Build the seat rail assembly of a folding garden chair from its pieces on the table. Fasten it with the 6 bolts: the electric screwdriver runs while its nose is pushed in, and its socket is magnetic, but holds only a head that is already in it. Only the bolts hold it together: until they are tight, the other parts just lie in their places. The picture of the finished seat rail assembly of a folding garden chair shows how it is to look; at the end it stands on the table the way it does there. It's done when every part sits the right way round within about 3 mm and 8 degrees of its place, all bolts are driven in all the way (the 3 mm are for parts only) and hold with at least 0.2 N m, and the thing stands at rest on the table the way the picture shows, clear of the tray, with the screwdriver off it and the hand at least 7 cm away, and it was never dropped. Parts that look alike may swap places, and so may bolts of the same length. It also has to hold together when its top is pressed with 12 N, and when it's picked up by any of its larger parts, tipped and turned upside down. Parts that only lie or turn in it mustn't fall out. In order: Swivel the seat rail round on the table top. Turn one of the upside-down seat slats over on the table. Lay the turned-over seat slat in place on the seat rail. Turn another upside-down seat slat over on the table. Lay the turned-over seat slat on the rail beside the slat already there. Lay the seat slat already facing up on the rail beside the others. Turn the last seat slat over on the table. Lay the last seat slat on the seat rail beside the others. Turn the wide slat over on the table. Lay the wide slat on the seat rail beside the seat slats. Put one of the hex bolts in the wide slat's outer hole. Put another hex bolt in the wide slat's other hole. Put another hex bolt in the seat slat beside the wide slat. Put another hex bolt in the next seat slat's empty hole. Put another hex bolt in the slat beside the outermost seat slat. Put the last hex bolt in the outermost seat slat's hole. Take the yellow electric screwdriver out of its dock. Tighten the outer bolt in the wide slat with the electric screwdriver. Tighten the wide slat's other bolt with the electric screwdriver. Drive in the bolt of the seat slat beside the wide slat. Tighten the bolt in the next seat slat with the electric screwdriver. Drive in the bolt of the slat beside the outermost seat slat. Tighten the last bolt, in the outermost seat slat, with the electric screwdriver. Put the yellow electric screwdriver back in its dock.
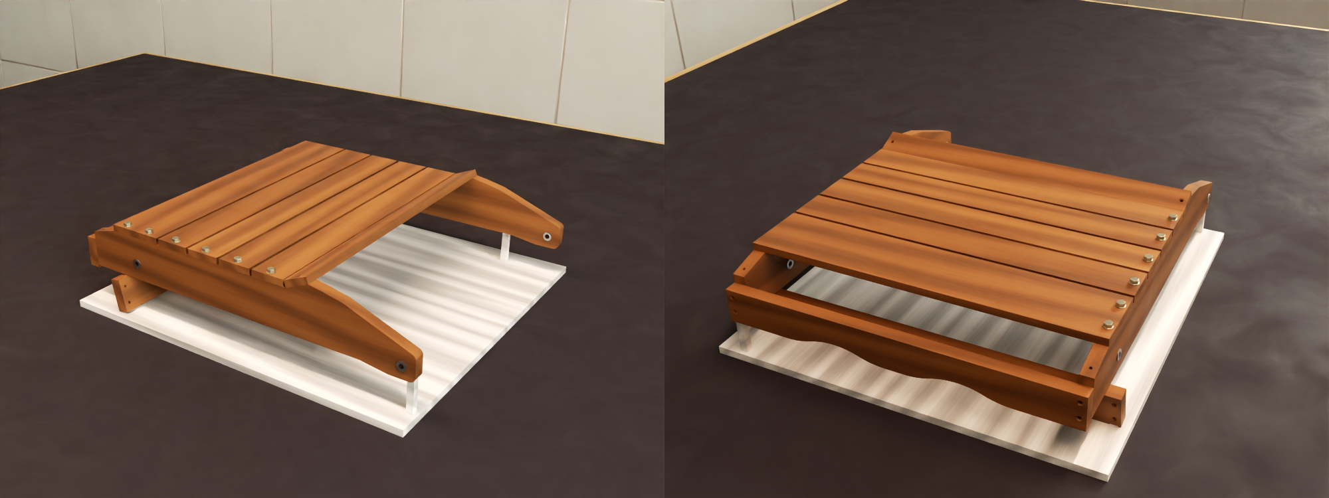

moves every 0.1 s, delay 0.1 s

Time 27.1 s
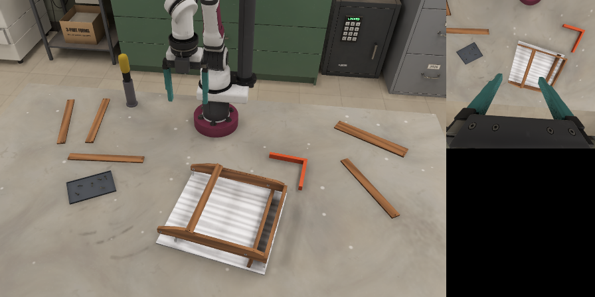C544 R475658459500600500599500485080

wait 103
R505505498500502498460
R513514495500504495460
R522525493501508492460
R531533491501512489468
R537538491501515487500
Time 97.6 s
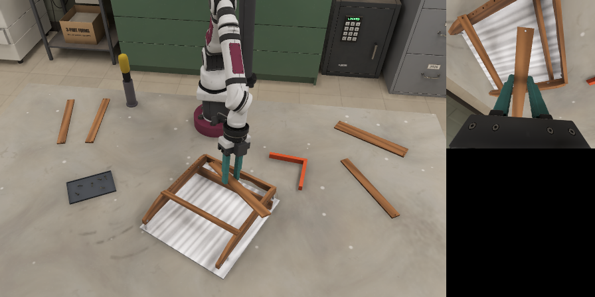C544 R500715439492598481583517554028

R446508488500477510500
R454511491499480509500
R468515494499485507500
R481519497500492505500
R491521499500497503500
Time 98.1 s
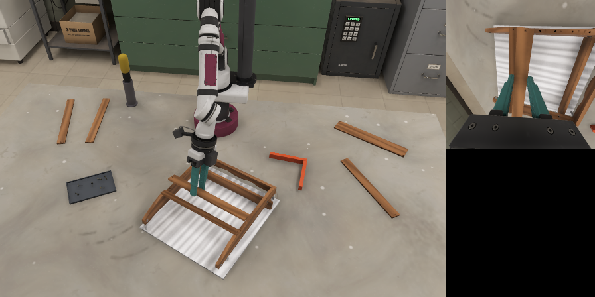C544 R479721434486596477557527578028

R498516500500499501500
R500507500
hold
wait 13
R500501500
R500503500
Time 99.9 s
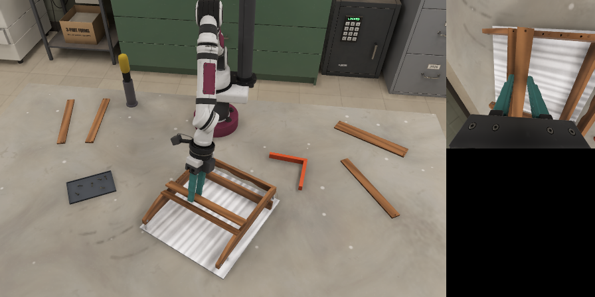C544 R477727433485596477555528579028

R500505500
R500505500
R500504499
R500503499
R500502500
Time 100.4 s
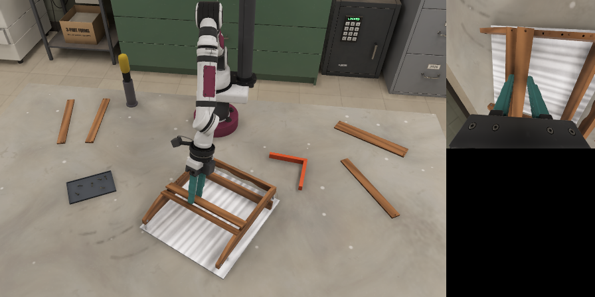C544 R477729433485596477555528579028

R500502500
R500502500
R500502500
R500502500
R500503500
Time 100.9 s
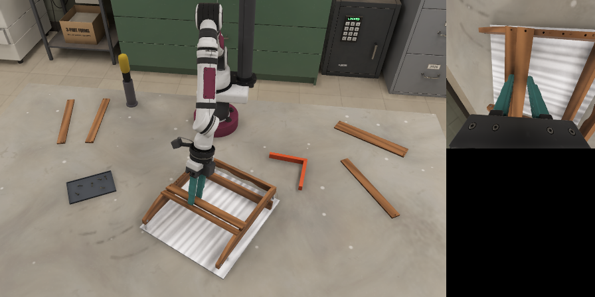C544 R477730433484596477555528579028

hold
R500500500
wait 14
R500500500500500500514
R500500500500500500508
hold
hold
hold
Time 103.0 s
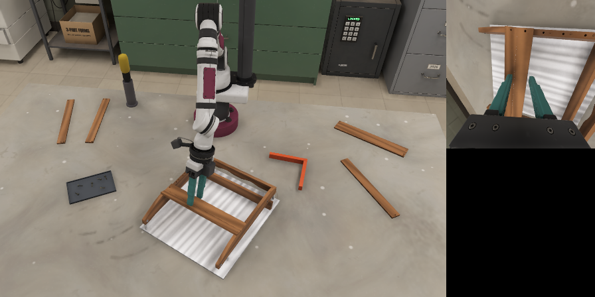C544 R477730433485596477555528579036

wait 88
R500492500
R500481500500500500512
R491476501500507499500
R478477502499518497500
R468485504498527495500
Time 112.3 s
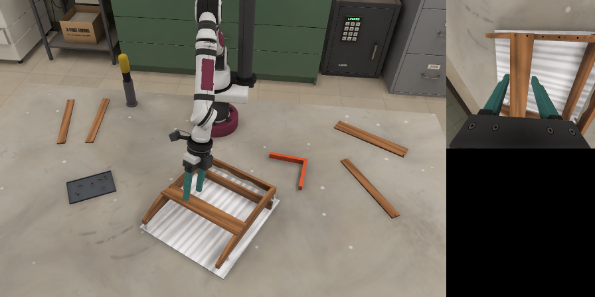C544 R475722434484596478561527574048

R463496506498531495500
R461502508498533495500
R461504510499534495500
R461503511498534496500
R462503512498534496500
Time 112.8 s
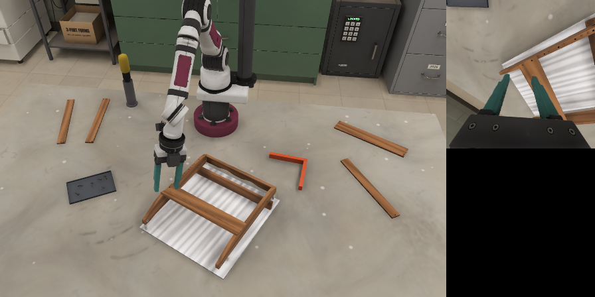C544 R455721438483597484594520527048

R462503513498533496500
R462504515498533496500
R463503517497534497500
R464503518498534497500
R464504519498533497500
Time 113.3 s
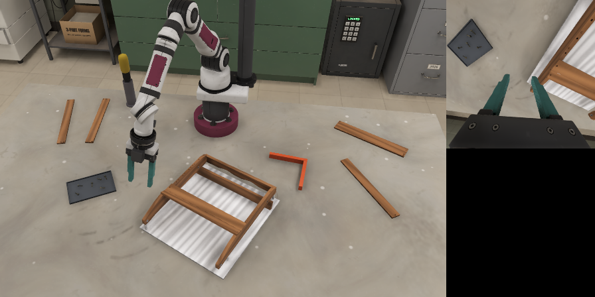C544 R435722446484598490593512467048

R465504520498533497500
R467504522498534497500
R467505523498534498500
R468506524498533498500
R469505525497533498500
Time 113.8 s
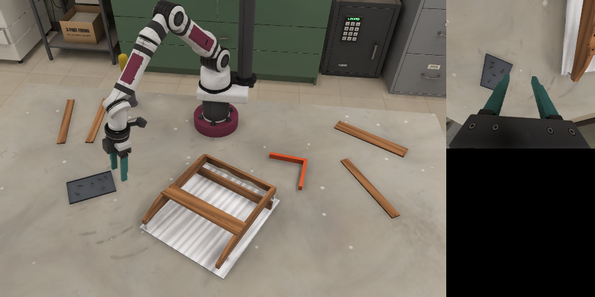C544 R417725458486599496557504418048

R470505526498533498500
R471506527498533498500
R472507528498534498500
R473508529498534498500
R474508530498533498500
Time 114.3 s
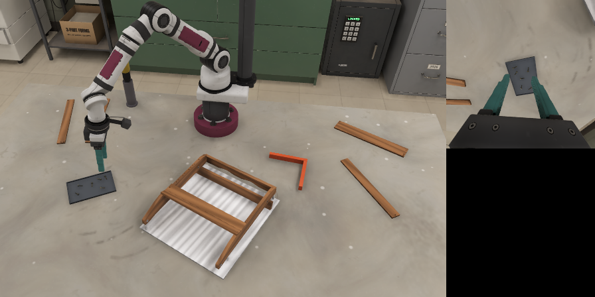C544 R403728472490599498499498400048

R475507531498533498500
R476508532499533499500
R477508533499533499500
R479508535499533498500
R480508535499533498500
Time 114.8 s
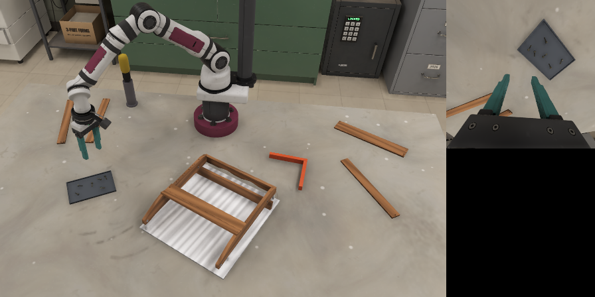C544 R390732489494600500441496419048

R482508535499533499500
R484508536499533499500
R485508537499533499500
R486509537499534499500
R488511536500532498500
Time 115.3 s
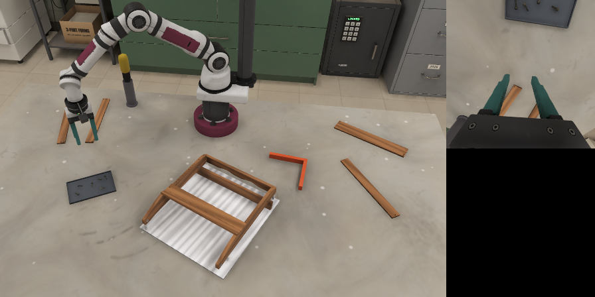C544 R382737507498600499405498468048

R490515533500529498500
R493519524500520499500
R497522512500510500500
R499517503
R500508501
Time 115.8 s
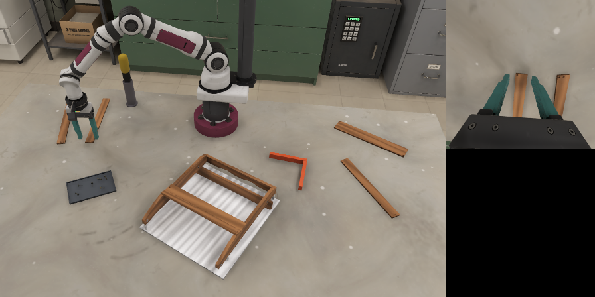C544 R378746519500600499400500506048

R500502500
hold
hold
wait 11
R499502500
R498504500
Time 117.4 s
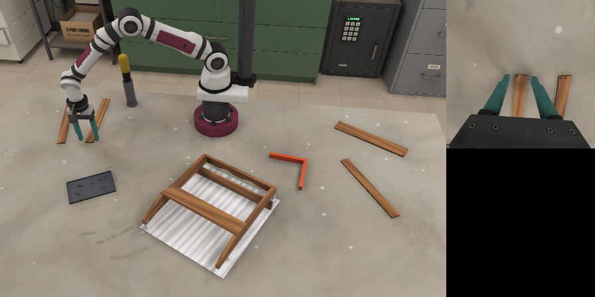C544 R378747519500600499400500505048

R498506501
R500506501
R500504500
R500503500
R500502500
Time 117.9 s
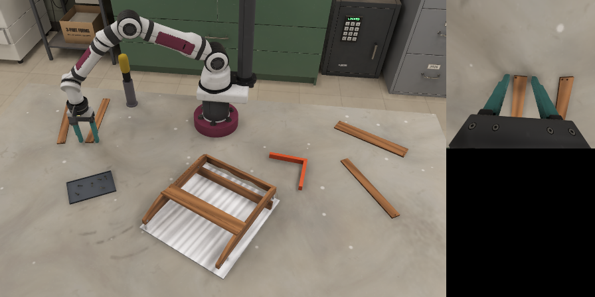C544 R377749519500600499400500505048

R501502500
R501503500
R500504500
R500500500
hold
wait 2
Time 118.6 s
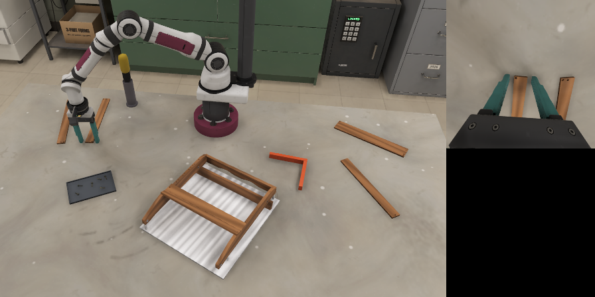C544 R377750519500600499400500505048

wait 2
R500500500500500500460
R500500500500500500460
R500500500500500500460
R500500500500500500460
R500500500500500500470
hold
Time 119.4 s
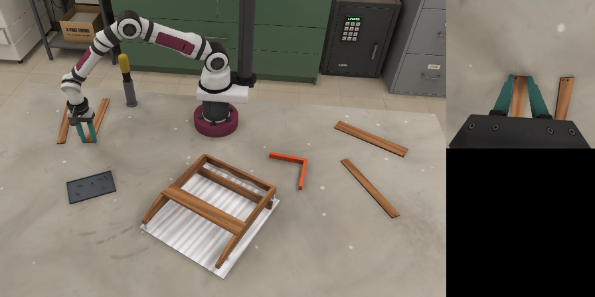C544 R377750519500600499400500505028

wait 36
R500499500
R500489500
R501477501501499500500
R510471506505489497500
R521472512509478493500
R526478516512471490500
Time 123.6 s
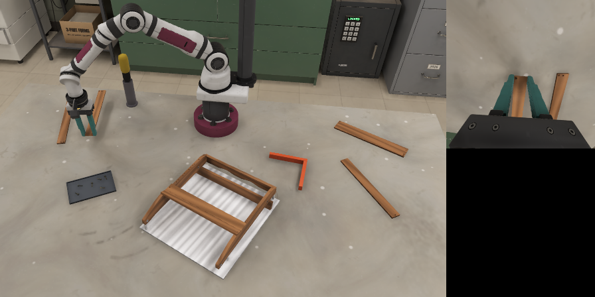C544 R380740521501600503400501494028

R526484518513470488500
R524486520514470487500
R523485522514469486500
R521483523514470485500
R518480523514471485500
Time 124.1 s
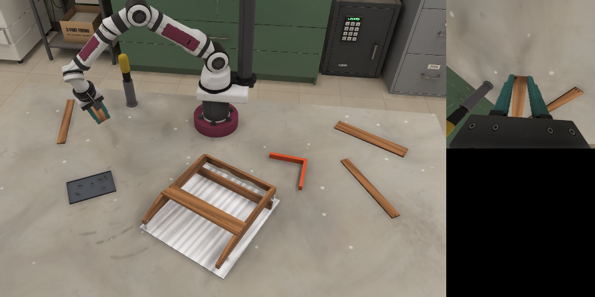C544 R392731531512595530421527446028

R516478523515471484500
R514475523516472483500
R512474523516473483500
R510473523516473482500
R507471521517474481500
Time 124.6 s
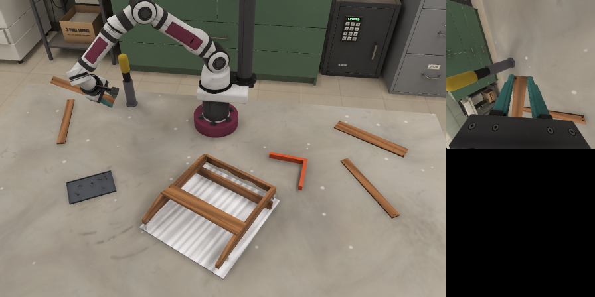C544 R399718544513579560467561428028

R505470520518475481500
R503470518519476481500
R501470515520477480500
R498471512521478480500
R496472509522479480500
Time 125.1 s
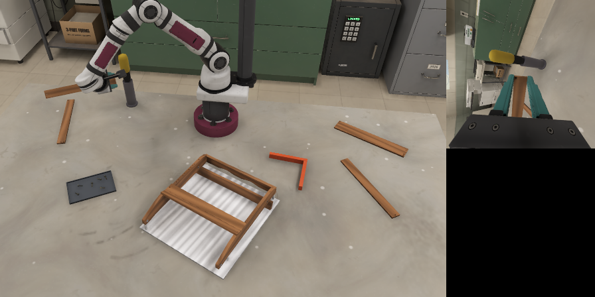C544 R400703552503552586522583449028

R494473505522479480500
R492474501523480480500
R490477496524481481500
R488480492524481481500
R486483487524481481500
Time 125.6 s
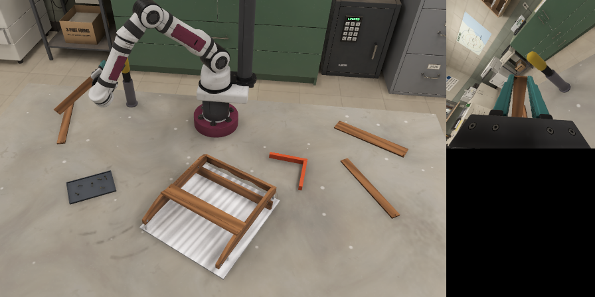C544 R395690552481516597562579499028

R486486483525482482500
R486489478525482483500
R486493474525482483500
R486496470526482484500
R488498467526482485500
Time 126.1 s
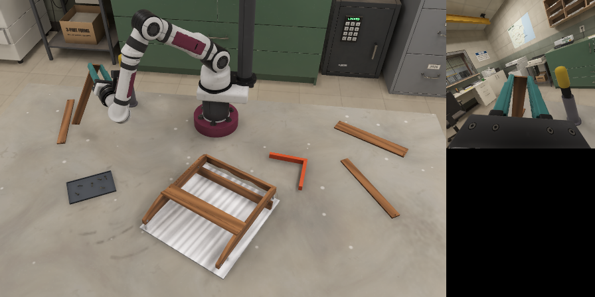C544 R388685540450485585574543551028

R493503461526482486500
R499508457525482487500
R513513459517488491500
R528518464507495496500
R536521468501499498500
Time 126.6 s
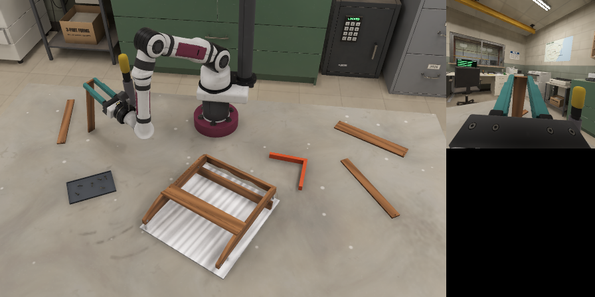C544 R391690519425469558561502580028

R537524469497500497500
R534524473491501490500
R530524478484501481500
R526527481479501474500
R525529482477501472500
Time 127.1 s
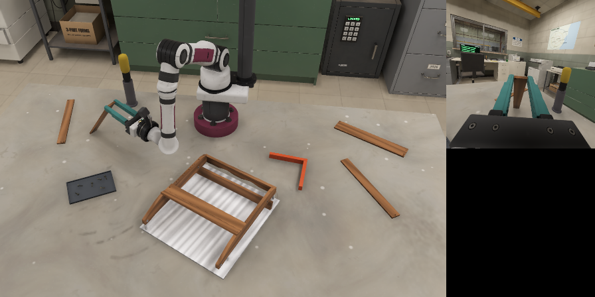C544 R409702505421491560560501580029

R525531483476501471500
R524532483476501471500
R521534485476501470500
R520535486476501470500
R519535487476502470500
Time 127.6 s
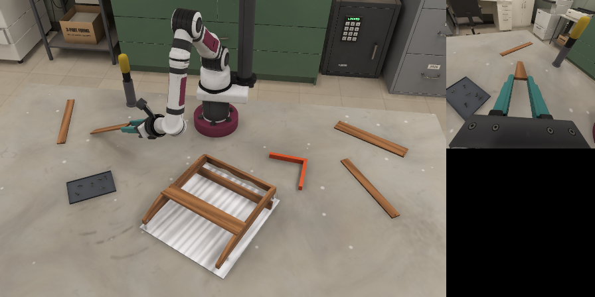C544 R420717497432552552561500579029

R518535488476502470500
R516536488476502470500
R514536488477501471500
R511533488478501474500
R508529489479502478500
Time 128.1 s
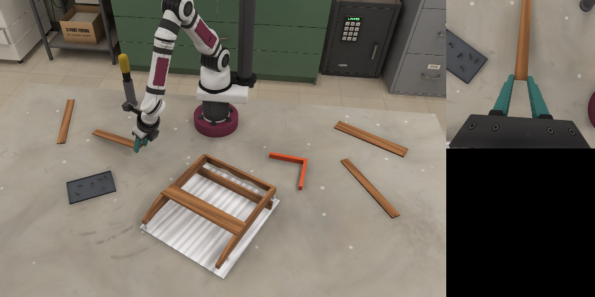C544 R428735492472593524561498579029

R505524492482502482500
R502520494486501486500
R500518495491501491500
R500517497495501495500
R501511498497501498500
